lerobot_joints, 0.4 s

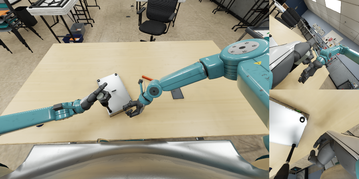R joints 90 21 -125 107 111 -26 151, 301 54 864, -21 94 -28, -26 -33 -91, 4, tips 18 33 106, 18 60 108, 7 44 74. L joints 40 68 -83 118 23 33 114, 312 96 988, -33 -94 6, -94 34 1, 0, tips 66 -94 80, 22 -39 75, 5 -36 73. Torso joints 326. Base. Head -1 58. Camera 130 -2 1368, 53 -1 -84, -2 -100 0
{"right_j1.pos": 90.0, "right_j2.pos": 20.8, "right_j3.pos": -125.0, "right_j4.pos": 107.3, "right_j5.pos": 111.5, "right_j6.pos": -26.0, "right_j7.pos": 150.6, "right_grip.pos": 4, "right_thumb_x.pos": 18.0, "right_thumb_y.pos": 33.3, "right_thumb_z.pos": 105.9, "right_index_x.pos": 18.1, "right_index_y.pos": 60.5, "right_index_z.pos": 107.9, "right_middle_x.pos": 6.7, "right_middle_y.pos": 43.7, "right_middle_z.pos": 73.5, "left_j1.pos": 40.1, "left_j2.pos": 67.5, "left_j3.pos": -82.9, "left_j4.pos": 117.7, "left_j5.pos": 22.9, "left_j6.pos": 32.6, "left_j7.pos": 114.0, "left_grip.pos": 0, "left_thumb_x.pos": 66.5, "left_thumb_y.pos": -94.4, "left_thumb_z.pos": 80.2, "left_index_x.pos": 22.0, "left_index_y.pos": -38.8, "left_index_z.pos": 74.9, "left_middle_x.pos": 5.0, "left_middle_y.pos": -36.4, "left_middle_z.pos": 72.8, "t1.pos": 326.4, "forward.pos": 0.0, "left.pos": 0.0, "turn_left.pos": 0.0, "pan.pos": -1.2, "tilt.pos": 57.7}

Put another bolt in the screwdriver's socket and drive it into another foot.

{"right_j1.pos": 90.0, "right_j2.pos": 20.7, "right_j3.pos": -124.9, "right_j4.pos": 107.2, "right_j5.pos": 111.6, "right_j6.pos": -26.1, "right_j7.pos": 150.5, "right_grip.pos": 4, "right_thumb_x.pos": 18.0, "right_thumb_y.pos": 32.3, "right_thumb_z.pos": 106.1, "right_index_x.pos": 18.2, "right_index_y.pos": 61.1, "right_index_z.pos": 107.8, "right_middle_x.pos": 6.6, "right_middle_y.pos": 43.7, "right_middle_z.pos": 73.7, "left_j1.pos": 39.7, "left_j2.pos": 67.0, "left_j3.pos": -83.1, "left_j4.pos": 116.5, "left_j5.pos": 22.9, "left_j6.pos": 33.6, "left_j7.pos": 114.1, "left_grip.pos": 0, "left_thumb_x.pos": 64.5, "left_thumb_y.pos": -95.5, "left_thumb_z.pos": 80.2, "left_index_x.pos": 22.4, "left_index_y.pos": -40.2, "left_index_z.pos": 68.3, "left_middle_x.pos": 4.9, "left_middle_y.pos": -39.2, "left_middle_z.pos": 66.0, "t1.pos": 326.1, "forward.pos": 0.0, "left.pos": 0.0, "turn_left.pos": 0.0, "pan.pos": -1.2, "tilt.pos": 57.7}
